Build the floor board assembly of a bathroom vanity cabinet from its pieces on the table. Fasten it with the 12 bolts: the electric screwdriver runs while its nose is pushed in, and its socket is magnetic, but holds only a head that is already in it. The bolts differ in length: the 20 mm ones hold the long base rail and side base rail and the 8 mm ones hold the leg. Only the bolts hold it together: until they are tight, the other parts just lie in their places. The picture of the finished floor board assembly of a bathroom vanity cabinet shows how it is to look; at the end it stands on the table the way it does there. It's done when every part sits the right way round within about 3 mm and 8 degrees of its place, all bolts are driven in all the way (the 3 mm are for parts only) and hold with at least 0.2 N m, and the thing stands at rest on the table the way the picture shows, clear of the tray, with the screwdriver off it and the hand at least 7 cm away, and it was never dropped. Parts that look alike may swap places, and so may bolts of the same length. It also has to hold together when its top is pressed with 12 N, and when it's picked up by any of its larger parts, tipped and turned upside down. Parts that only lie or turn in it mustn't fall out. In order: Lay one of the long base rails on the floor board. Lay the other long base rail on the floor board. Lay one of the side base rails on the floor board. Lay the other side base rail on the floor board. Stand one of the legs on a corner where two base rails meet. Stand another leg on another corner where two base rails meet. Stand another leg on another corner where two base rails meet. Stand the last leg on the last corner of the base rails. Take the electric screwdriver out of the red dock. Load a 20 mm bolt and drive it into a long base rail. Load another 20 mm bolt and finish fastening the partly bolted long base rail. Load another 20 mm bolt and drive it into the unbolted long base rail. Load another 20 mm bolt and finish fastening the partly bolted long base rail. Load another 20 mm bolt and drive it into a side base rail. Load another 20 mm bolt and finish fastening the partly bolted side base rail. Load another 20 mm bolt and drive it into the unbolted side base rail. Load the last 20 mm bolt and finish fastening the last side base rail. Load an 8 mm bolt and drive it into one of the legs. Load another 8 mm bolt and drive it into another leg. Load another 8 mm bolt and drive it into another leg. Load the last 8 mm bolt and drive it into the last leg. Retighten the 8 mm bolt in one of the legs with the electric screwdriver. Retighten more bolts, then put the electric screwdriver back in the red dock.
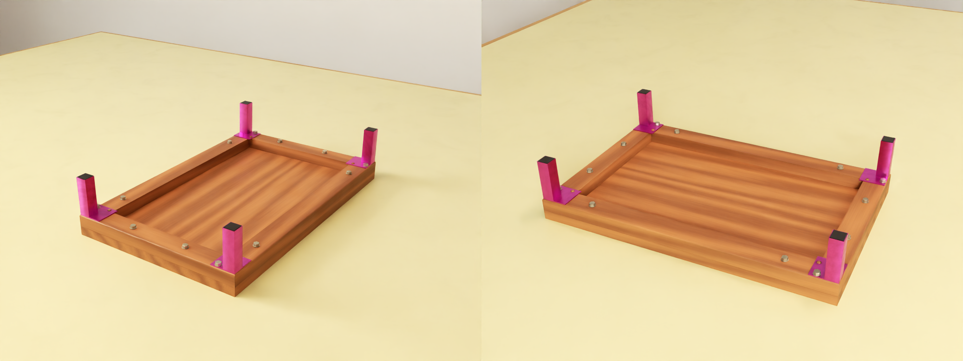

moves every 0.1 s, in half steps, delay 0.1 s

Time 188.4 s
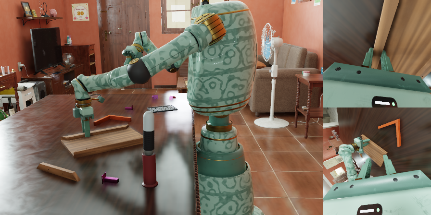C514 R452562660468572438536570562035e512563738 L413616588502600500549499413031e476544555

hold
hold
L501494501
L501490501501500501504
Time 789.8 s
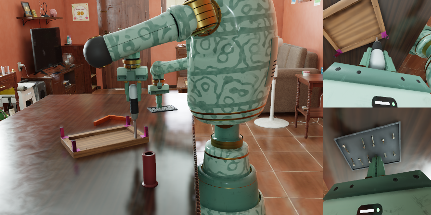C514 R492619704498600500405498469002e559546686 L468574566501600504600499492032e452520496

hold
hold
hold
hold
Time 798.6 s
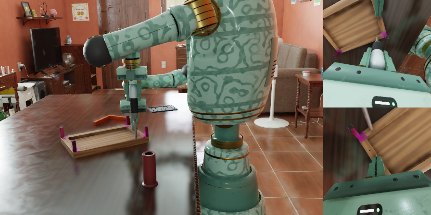C514 R466613593506581441400500490002e531562648 L468574566501600504600499493032e452520496

hold
L499508499
hold
hold
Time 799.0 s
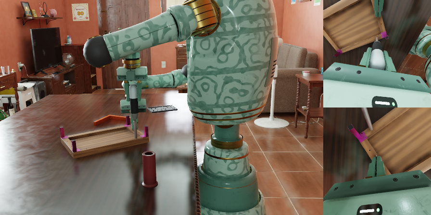C514 R466613593505581441400500490002e531562648 L468574567502600503600499492032e452520496

hold
L501508499
hold
hold
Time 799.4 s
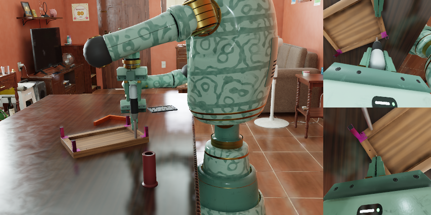C514 R466613593505581441400500490002e531562648 L468574567501600503600499492032e452520496

L499510499
hold
hold
hold
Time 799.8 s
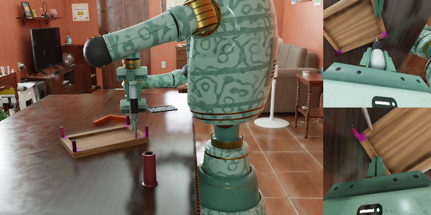C514 R466613593505581441400500490002e531562648 L468574567501600503600499492032e452520496

hold
hold
Le486452505
hold
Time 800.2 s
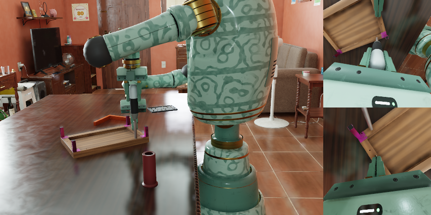C514 R466613593505581441400500490002e531562648 L468574567501600503600499492032e452520496

hold
hold
hold
L500488497
L499450499
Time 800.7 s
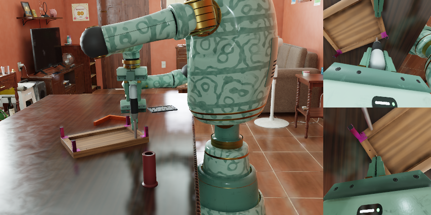C514 R466613593505581441400500490002e531562648 L468574567502600504600499492032e450514497

L492426500503502500500
R503504500 L483424499509506498500
R503498500 L466442498520514498500
R503492500 L445458496531522499500
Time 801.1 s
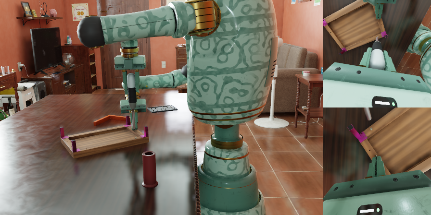C514 R466613593505581441400500490002e531562648 L466562566502600506600499490032e449505495

R501480499 L429472494538530497500
R503470500 L424484494544532498500
R499462501 L421486494548534496500
R491460502497504500500 L421484491548534499500
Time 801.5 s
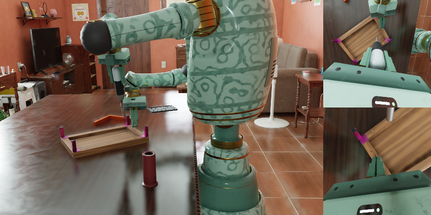C514 R467609593506581442400500490002e531561650 L452555566509594533595501470032e456510478

R479462503494512500500 L427484491544528501500
R466468507492522500500 L439486493534522499500
R454474509489530502500 L459494500524516500500
R443478512486536502500 L481504506514508501500
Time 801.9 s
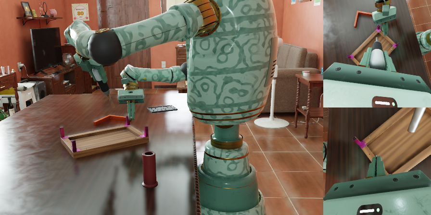C514 R462601593500579439400500499002e529560652 L436553564521579557586512451031e461515471

R440482511486538502500 L498514513506504500500
R444482510487536504500 L505520517
R456486508490528504500 L508520517
R473490506493518501500 L508514515
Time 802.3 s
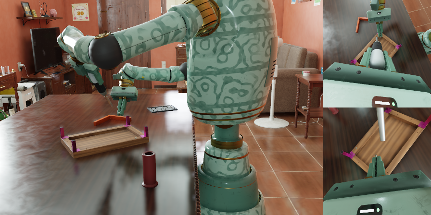C514 R449597596482572433403500526002e529560651 L434556566524576561584516448032e461519473

R487494501496510501500 L507506507
L504502502
R500500500
hold
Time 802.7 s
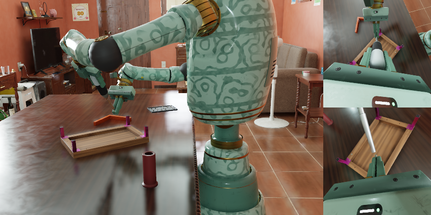C514 R445595596476570433406500534002e529560650 L435558568523576561584515448032e461520474

hold
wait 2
L500496500501500499500
hold
hold
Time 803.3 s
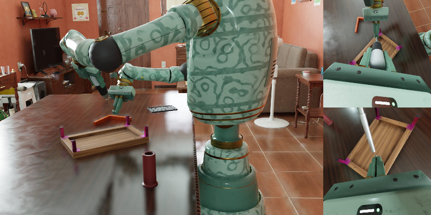C514 R445595596476570433406500534002e529560650 L435558568524575561584515448032e461520474

L503498500
hold
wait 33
L500498500
L499502501
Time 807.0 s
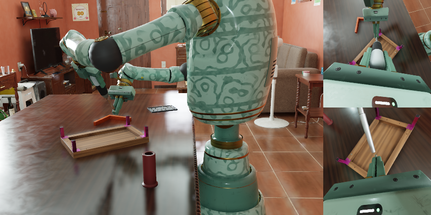C514 R445595596476570433406500534002e529560650 L435558569524575561584515448032e461520474

L500508503
R501496501 L500510503
L500508506
R501498499 L501504504
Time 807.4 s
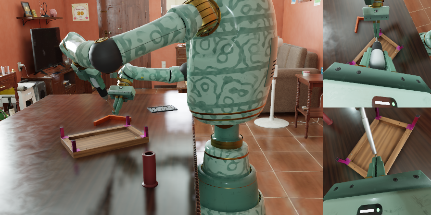C514 R445595596476570433406500534002e529560650 L434560569524575561584515449032e461521475

L503502503
L503500503
L504500504499494496500
L504498504496482487500
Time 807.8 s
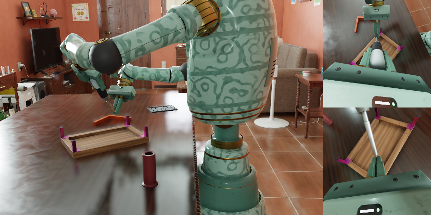C514 R445595597476570433406500534002e529560650 L434561570524575561584515448032e460522475

L501498504495474480500
L500500503494472478500
L499502501493470477500
L500502497493470477500
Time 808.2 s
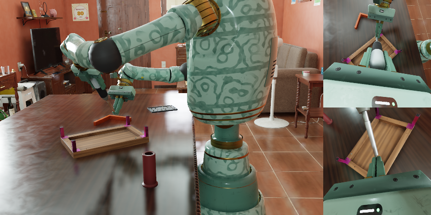C514 R445596597476570433406500534002e529560650 L435561570523575562593502463032e460521475

L503502497493470477500
L507500499493470477500
L508498503493472477500
L505496506493472477500
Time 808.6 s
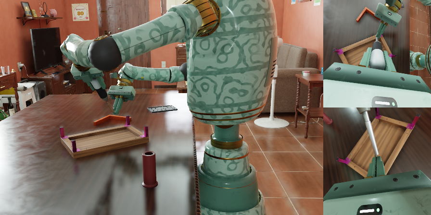C514 R445596596476570433406500534001e529560650 L435562569522575562598484485032e460519474

L501496507493472477500
L498498504493470477500
L499500501494470476500
L501502499493470477500
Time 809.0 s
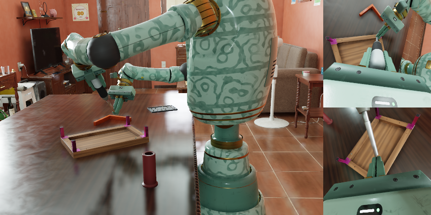C514 R445595597476570433406500534002e529560650 L435561570521576562594467507032e459518475

L501502499493470477500
L503500500493472477500
L504498502493472477500
L504498502493470477500
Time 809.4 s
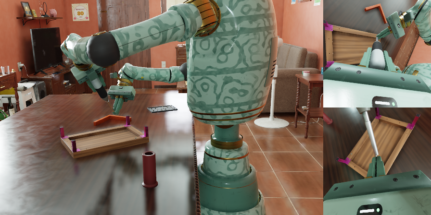C514 R445595597476570433406500534001e529560650 L435561570521576562583453530032e459517475

L501498501493470477500
L501498501494472478500
L501500501493470477500
L501500501493470477500
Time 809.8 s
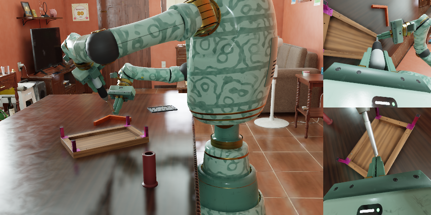C514 R445595597476570433406500534001e529560650 L436561570520576562565443549032e459515474

L503500500494476481500
hold
L503498503
hold
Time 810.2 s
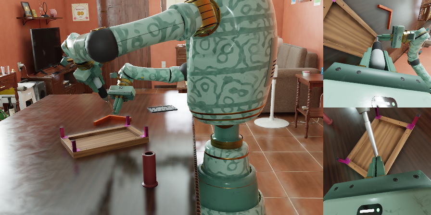C514 R445595596476570433406500534002e529560650 L436561570519576562549438562032e459514474

hold
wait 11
L503496500
L501494499
L503498500
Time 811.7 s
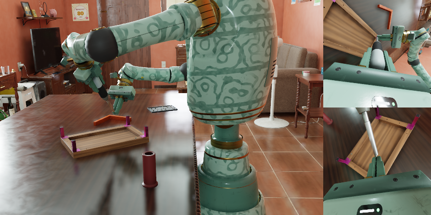C514 R445595596476570433406500534002e529560650 L436561570519577561549438562032e458514474

L503500503501502501500
L501500504504514510500
L498500504508524520500
L500502500509528522500
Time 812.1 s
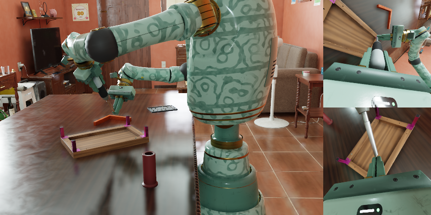C514 R445595596476570433406500534002e529560650 L436561570519577561553439559032e458514475

L502502496509528522500
L506502497507530523500
L507500502509530524500
L504496504510530523500
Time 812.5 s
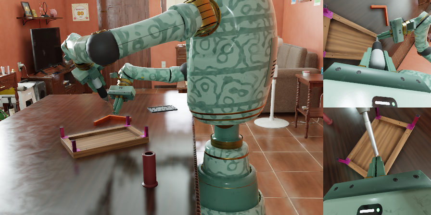C514 R445595596476570433406500534001e529560650 L436561570520576562574447542032e459516474

L503496506509530522500
L498498504509530522500
L497500503509530522500
L500502500510528523500e500502500
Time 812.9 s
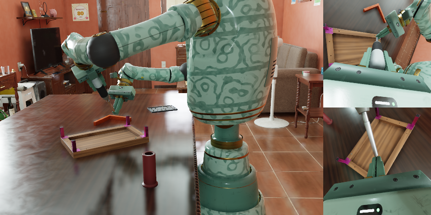C514 R445595597476570433406500534001e529560650 L436561570521575562589459520032e459518475

L503502497509528524500
L506500497507528523500
L504500499507530523500
L503500500507530523500
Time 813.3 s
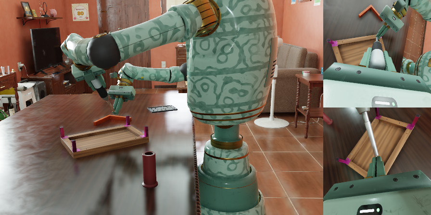C514 R445595596476570433406500534002e529560650 L435561570522575562597474498032e460518474

L500500503509530522500
L501498504509528522500
L503498503509528522500
L503498503510530523500
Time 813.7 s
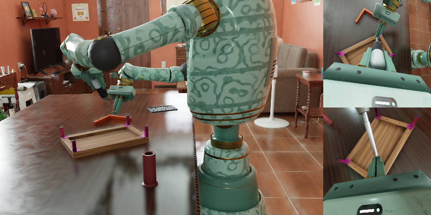C514 R445595596476570433406500534002e529560650 L435561570523575562596491475032e460520475

L500500503510530523500
L500500503509528522500
L501500501508526520500
L503498503505516514500
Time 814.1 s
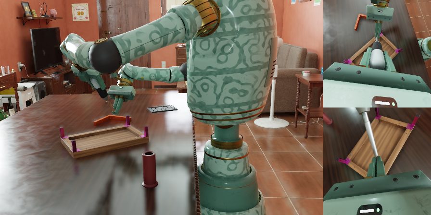C514 R445595597476570433406500534001e529560650 L434561570524575562588509454032e460522476

hold
hold
hold
hold
hold
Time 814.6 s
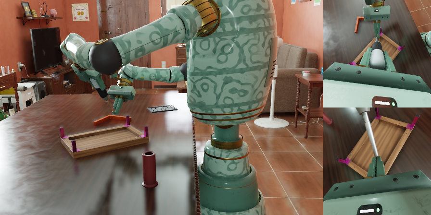C514 R445595596476570433406500534001e529560650 L434561570524576561584516448032e460522476

hold
hold
hold
L503500500
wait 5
L501498501
L501496499
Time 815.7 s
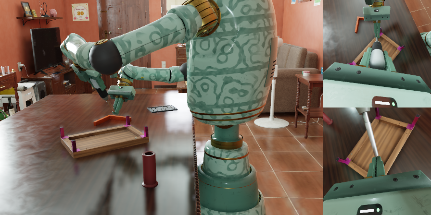C514 R445595596476570433406500534001e529560650 L434561570524575561584516448032e460522476

L502492496
L502488493
R501500501 L503484492501500499500
L502484493
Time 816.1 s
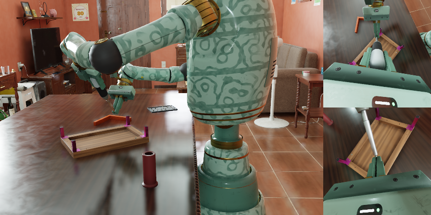C514 R445595596476570432406500534002e529560650 L435560569524575561584515448032e460521475

L502488496
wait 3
R501500499
hold
hold
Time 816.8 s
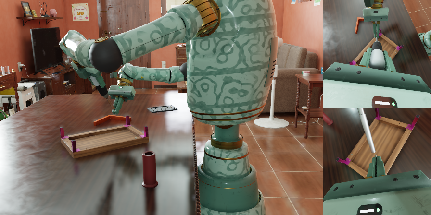C514 R445595596476570433406500534002e529560650 L435558569524575562584515448032e461521474

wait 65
L500498500
L500502500
L500506503
L500510506
R501498501 L500510506
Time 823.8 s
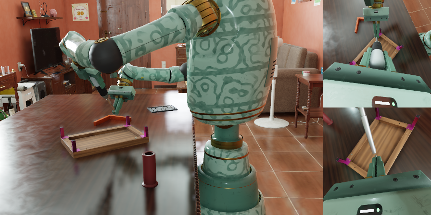C514 R445595596476570433406500534002e529560650 L435559569524575562584515448032e461521474

L501506504
L503502503
L504502502
L504500502499494496500
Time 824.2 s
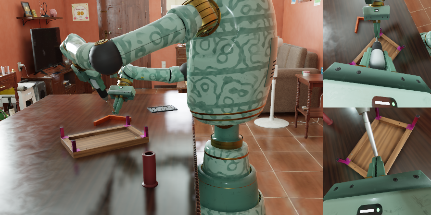C514 R445595596476570433406500534002e529560650 L434561570524575562584515448032e460522475

L506498503496484487500
L503498503494474478500
L497498503493472477500
L496498498493472477500
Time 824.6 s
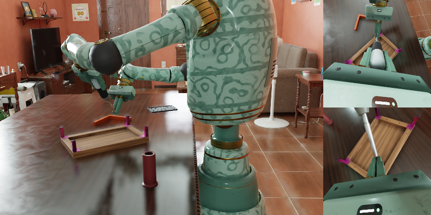C514 R445595596476570433406500534002e529560650 L435562570523575562591506458032e460522475

L499500496494470478500
L503500494492470480500
L506498497492470480500
L506496500491472478500
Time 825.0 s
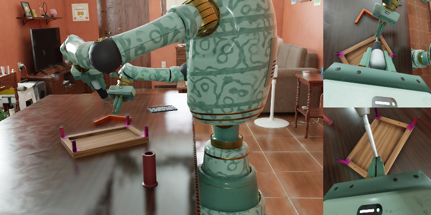C514 R445595596476570433406500534001e529560650 L435562570523574563597488479032e460521475

L503494503491472478500
L500494503491472478500
L499496501493472477500
L499500499493472477500
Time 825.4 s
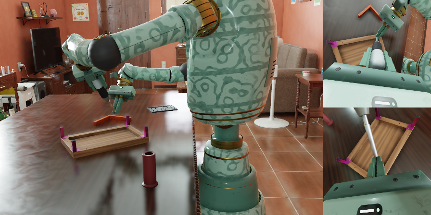C514 R445595596476570432406500534002e529560650 L436562570522575562596471502032e460519475

L500500497493470477500
L502500496493470477500
L503498497491472478500
L501496499491472478500
